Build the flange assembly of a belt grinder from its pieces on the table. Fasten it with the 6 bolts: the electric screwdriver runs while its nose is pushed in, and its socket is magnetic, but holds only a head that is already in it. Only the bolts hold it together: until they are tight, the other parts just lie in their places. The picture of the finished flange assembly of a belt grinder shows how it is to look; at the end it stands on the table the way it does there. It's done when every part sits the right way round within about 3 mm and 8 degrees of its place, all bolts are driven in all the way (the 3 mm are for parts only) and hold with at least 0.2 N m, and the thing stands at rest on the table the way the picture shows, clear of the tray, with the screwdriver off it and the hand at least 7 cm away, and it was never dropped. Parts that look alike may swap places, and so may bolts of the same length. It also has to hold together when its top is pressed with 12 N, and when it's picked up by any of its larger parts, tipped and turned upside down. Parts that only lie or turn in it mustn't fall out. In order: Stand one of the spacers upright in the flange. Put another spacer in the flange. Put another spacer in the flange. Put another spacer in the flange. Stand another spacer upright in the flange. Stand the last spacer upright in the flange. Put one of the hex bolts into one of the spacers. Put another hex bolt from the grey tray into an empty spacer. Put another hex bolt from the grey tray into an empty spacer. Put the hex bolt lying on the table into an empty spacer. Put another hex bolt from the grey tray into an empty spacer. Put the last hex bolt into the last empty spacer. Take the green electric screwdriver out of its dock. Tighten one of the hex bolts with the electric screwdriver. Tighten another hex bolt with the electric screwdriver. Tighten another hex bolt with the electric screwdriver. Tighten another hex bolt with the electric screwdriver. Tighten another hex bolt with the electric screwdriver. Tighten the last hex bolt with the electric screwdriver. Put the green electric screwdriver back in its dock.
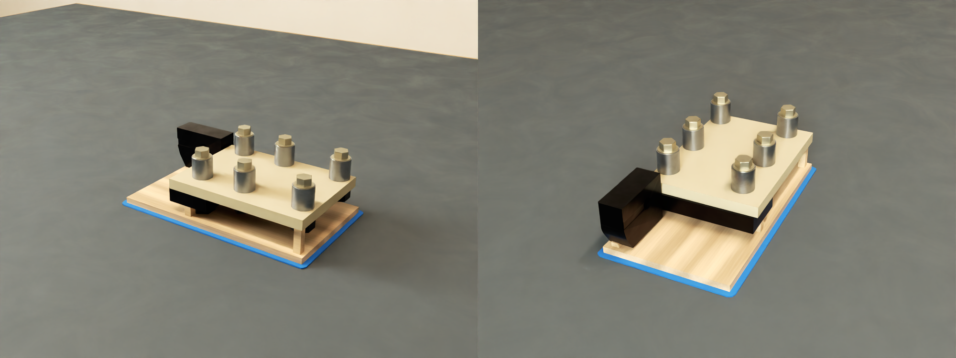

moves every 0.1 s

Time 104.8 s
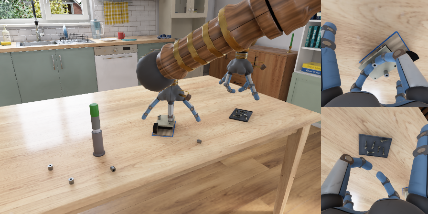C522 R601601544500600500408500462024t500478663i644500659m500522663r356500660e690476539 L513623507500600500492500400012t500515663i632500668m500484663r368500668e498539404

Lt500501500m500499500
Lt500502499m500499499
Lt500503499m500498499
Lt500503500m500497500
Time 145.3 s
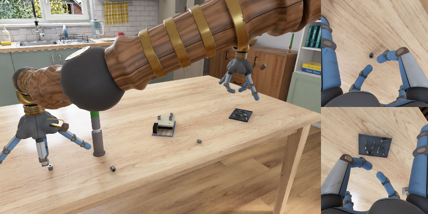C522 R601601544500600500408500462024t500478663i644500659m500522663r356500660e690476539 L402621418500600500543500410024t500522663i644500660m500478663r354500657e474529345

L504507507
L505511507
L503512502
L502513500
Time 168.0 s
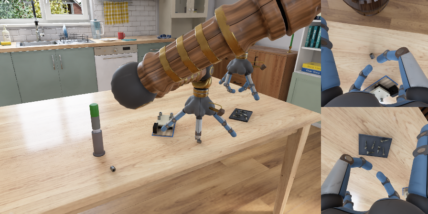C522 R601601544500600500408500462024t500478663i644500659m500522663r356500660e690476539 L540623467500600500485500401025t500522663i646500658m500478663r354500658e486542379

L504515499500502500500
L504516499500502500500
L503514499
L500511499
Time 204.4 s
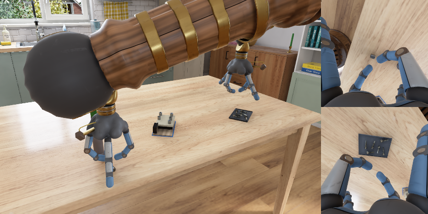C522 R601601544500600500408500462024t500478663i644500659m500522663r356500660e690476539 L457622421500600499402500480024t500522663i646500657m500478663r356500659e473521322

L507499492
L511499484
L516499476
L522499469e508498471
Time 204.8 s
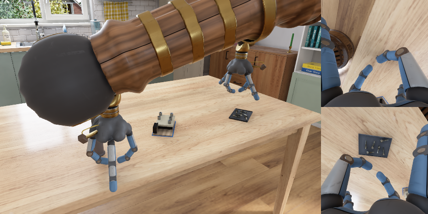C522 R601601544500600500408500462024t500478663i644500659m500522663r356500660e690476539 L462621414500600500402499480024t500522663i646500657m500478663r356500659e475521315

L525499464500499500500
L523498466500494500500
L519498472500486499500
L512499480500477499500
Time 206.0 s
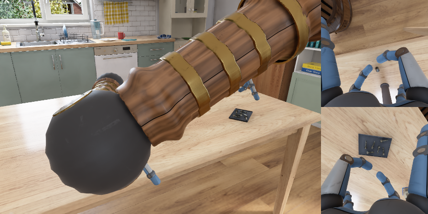C522 R601601544500600500408500462024t500478663i644500659m500522663r356500660e690476539 L465622407501600500452500412024t500522663i646500657m500478663r356500659e485535306

L479501533500500501500
L484499525
L490499517
L495499509
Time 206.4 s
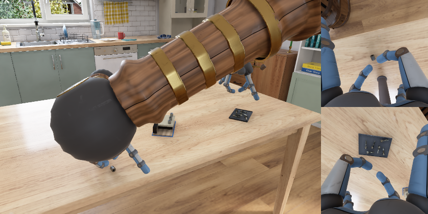C522 R600601544500600500408500462024t500478663i644500659m500522663r356500660e690476539 L457622419501600499453500412024t500522663i646500657m500478663r356500659e480535318

L498499503
hold
hold
hold
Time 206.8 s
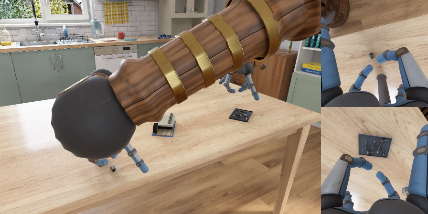C522 R601601544500600500408500462024t500478663i644500659m500522663r356500660e690476539 L456622420500600500452500412024t500522663i646500657m500478663r356500659e480535319

hold
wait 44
L501502499500501500500
L502507498500502500500e499500503
L504512498500503500500
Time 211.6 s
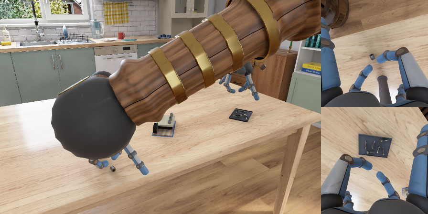C522 R601601544500600500408500462024t500478663i644500659m500522663r356500660e690476539 L457624420500600500451500413024t500522663i646500657m500478663r356500659e480535319

L504516498500503500500
L503516499500502500500
L502513500
L502511499500501501500
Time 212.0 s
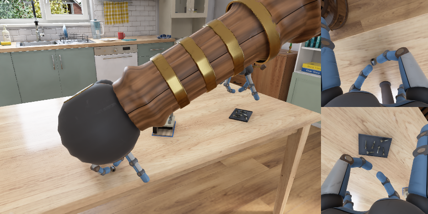C522 R601601544500600500408500462024t500478663i644500659m500522663r356500660e690476539 L458631420500600500448500414024t500522663i646500657m500478663r356500659e481537320

L501510499
L501506499
hold
Lt500497500m500503500
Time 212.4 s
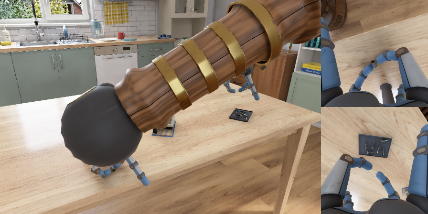C522 R601601544500600500408500462024t500478663i644500659m500522663r356500660e690476539 L458633419500600500448499415023t500521662i646500657m500478662r356500659e482538321

Lt500496501m500504501
Lt500496501
Lt500496501m500504501
Lt500495500m500504500
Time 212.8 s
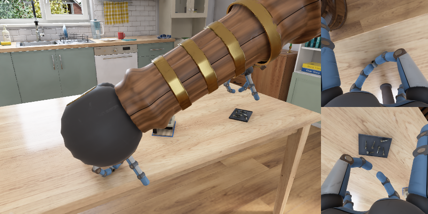C522 R601601544500600500408500462024t500478663i644500659m500522663r356500660e690476539 L458633419500600500448499415014t500516663i646500657m500483663r356500659e482538320

Lt500500499m500501499
Lt500499498i497500502m500503497r501500501
Lt500499498i493500506m500504497r505500504
L500501499t500498499i492500507r508500506
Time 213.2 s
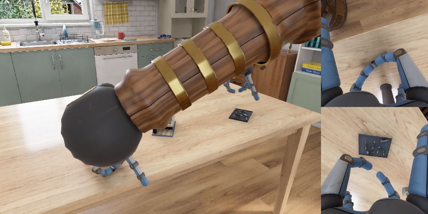C522 R601601544500600500408500462024t500478663i644500659m500522663r356500660e690476539 L458633419500600500448499415013t500516661i642500661m500483661r359500662e482539321

Li492500506r508500507
Li492500506r508500506
Li493500505r508500506
Li492500505
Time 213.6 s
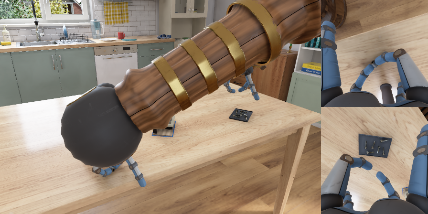C522 R601601544500600500408500462024t500478663i644500659m500522663r356500660e690476539 L458633420499600500448499415012t500516662i634500667m500484661r362500664e482539320

Li492500505r508500506
hold
Li494500503r508500506
Lr506500504
Li496500502r505500504
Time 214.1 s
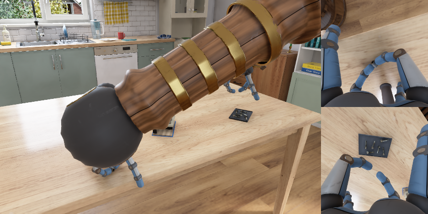C522 R601601544500600500408500462024t500478663i644500659m500522663r356500660e690476539 L458633420498600500448499415012t500516662i623500673m500484662r363500665e482539320

Li497500501
Lr506500504
Lr505500504
hold
Lr506500504
Lr505500504
hold
Lr506500504
Lm501503498r505500504
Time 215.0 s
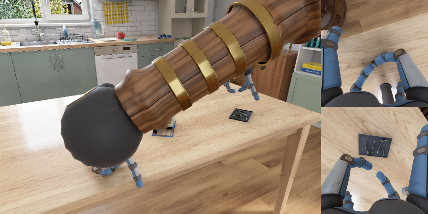C522 R601601544500600500408500462024t500478663i644500659m500522663r356500660e690476539 L458633420499600500448499415012t500516662i621500674m500484662r363500665e482539320

hold
Lr506500504
Lr505500504
hold
Lr506500504
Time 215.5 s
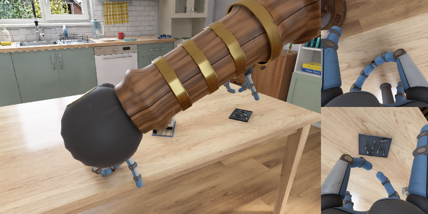C522 R601601544500600500408500462024t500478663i644500659m500522663r356500660e690476539 L458633420498600500448499415012t500516662i621500674m500484661r363500666e482539320

Lr505500504
hold
Lr506500504
Lr505500503
hold
Lr507500505
Lr508500505
hold
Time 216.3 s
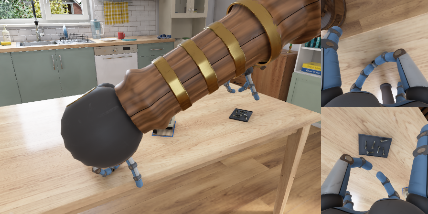C522 R601601544500600500408500462024t500478663i644500659m500522663r356500660e690476539 L458633420498600500448499415012t500516662i621500674m500484661r364500666e482539320

Lr508500505
Lr508500505
L502498498
L502491498
L505485494m500503499r508500505
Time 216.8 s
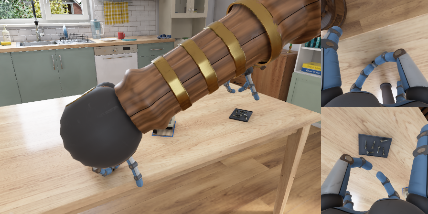C522 R601601544500600500408500462024t500478663i644500659m500522663r356500660e690476539 L458632419499600500448499415012t500516662i621500674m500484661r369500669e482538320

L510481486r508500505
L516480480500502499500r508500504e501490480
L521480478500506499500t500497499
L525484483500514499500m500504498
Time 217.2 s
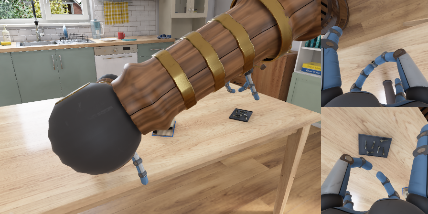C522 R601601544500600500408500462024t500478663i644500659m500522663r356500660e690476539 L464623412499600500444500417012t500516662i621500674m500484662r378500674e483534310

L526491491499524499500
L526495498499530499500t500497498
L527498500499532500500m501505497
L524499501500530500500
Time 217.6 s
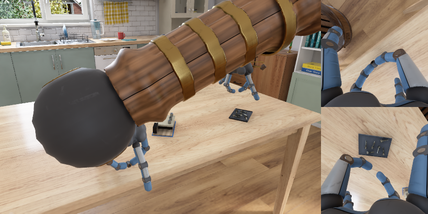C522 R601601544500600500408500462024t500478663i644500659m500522663r356500660e690476539 L476621410499600500415499447012t500515663i621500674m500484662r379500674e481529308

L518498503500525499500
L508498507500518499500
L495498513500511499500
L486499515503506500500e495496510
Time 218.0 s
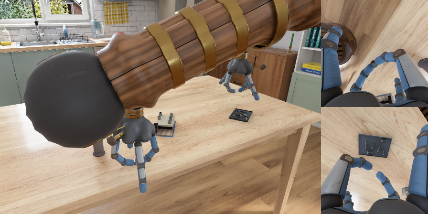C522 R601601544500600500408500462024t500478663i644500659m500522663r356500660e690476539 L479620414500600500404500473012t500515663i621500674m500484662r379500674e478525312

L484501513509502502500
L487505506517500505500e511501472
L494507499526499507500e516493452
L499507494531499508500e522490442
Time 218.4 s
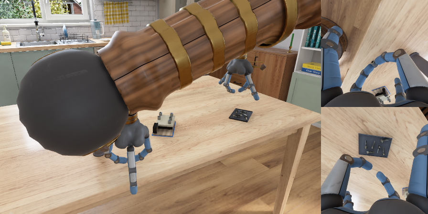C522 R600601544500600500408500462024t500478663i644500659m500522663r356500660e690476539 L473622418494597522403499475012t500515663i621500674m500484662r379500674e481523302

L502507493532500507500e529497443
L502507493532500507500e537507448
L503508494533499507500e545521452
L504508494533500507500e555536459
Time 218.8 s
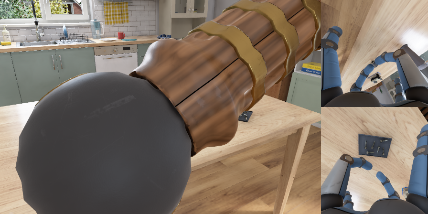C522 R601601544500600500408500462024t500478663i644500659m500522663r356500660e690476539 L473625417483576563403500475012t500515663i621500674m500484662r379500674e496526280

L505508495530500507500m500504498
L504508495525499506500
L503509497517500504500
L501508498510500502500
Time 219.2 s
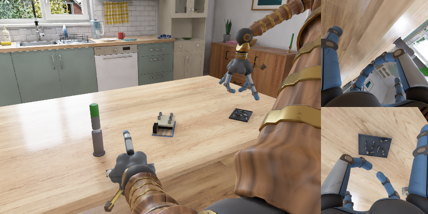C522 R601600543500600500408500462024t500478663i644500659m500522663r356500660e690476539 L474628416479547585403500476011t500515662i621500674m500484662r379500674e517542271

L501508499
L501506500t500498499m500502499
Lt500499500m500501500
L501500499500500501500t500501500m500499500
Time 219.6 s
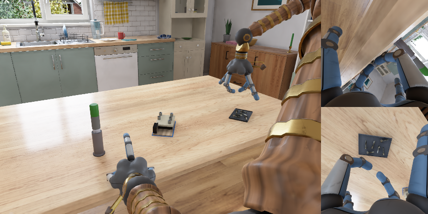C522 R600601544500600500408500462024t500478663i644500659m500522663r356500660e690476539 L474631417478544587403500475012t500515663i621500674m500484663r379500674e519545272

Lt500502500m500498500
Lt500503499m500498499
L501499500t500503499m500497499
Lt500505500i509500495m500495500r491500495
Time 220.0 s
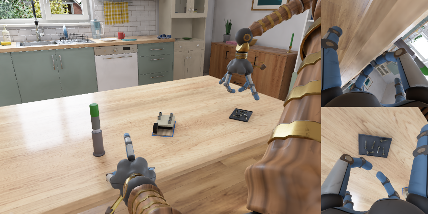C522 R601601544500600500408500462024t500478663i644500659m500522663r356500660e690476539 L474631416478544587403500475017t500518662i621500674m500482662r379500674e520545271

Li514500492r486500492
Li515500491r485500490
Li513500491r487500491
Lt500501500i511500492r490500492
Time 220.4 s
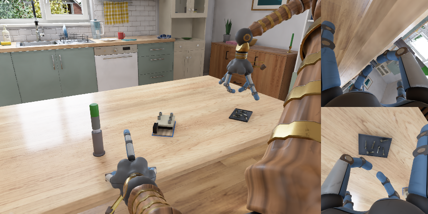C522 R601601544500600500408500462024t500478663i644500659m500522663r356500660e690476539 L474631416478544587403500475025t500522663i636500665m500477663r364500665e520545271

Li509500493r493500495
Li507500495r495500497
Lr497500498
Lr497500498
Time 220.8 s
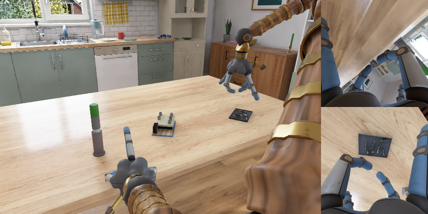C522 R601601544500600500408500462024t500478663i644500659m500522663r356500660e690476539 L474631416478544587403500475026t500523663i646500658m500477663r355500659e520545271

hold
Lr496500496
Lr498500498
hold
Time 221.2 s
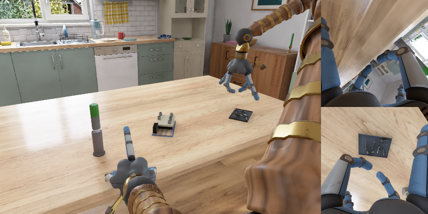C522 R601601544500600500408500462024t500478663i644500659m500522663r356500660e690476539 L474631416478544587403500475026t500523663i646500658m500477663r356500659e520545271

Lr497500497
hold
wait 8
L501495498
L501488497m500501500r498500498
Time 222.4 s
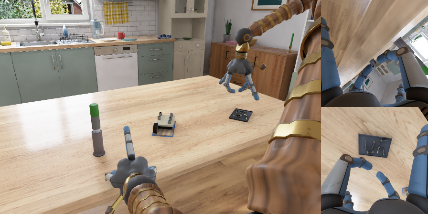C522 R600601544500600500408500462024t500478663i644500659m500522663r356500660e690476539 L474629416478544587403500475026t500523663i646500658m500477663r356500660e520545271

L500484496498499499500t500498499m500502499
L500484496494498498500t500497498i496500504m500505497r502500501
L500486499488496496500t500499500i500499500m500501500r496500496e482482500
L499491501481494494500i500500499m500499501
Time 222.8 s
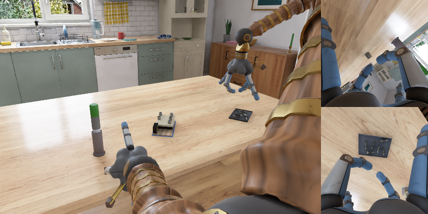C522 R601601543500600500408500462024t500478663i644500659m500522663r356500660e690476539 L474624415476556579404501471021t500521662i644500660m500480662r360500663e516539269

L499494502476492492500r494500494e455473521
L499494502473491491500i503500497r497500497
L499493502472490490500i503500497r497500497e441470545
L499494502472490488500i503500497r497500497e447477553
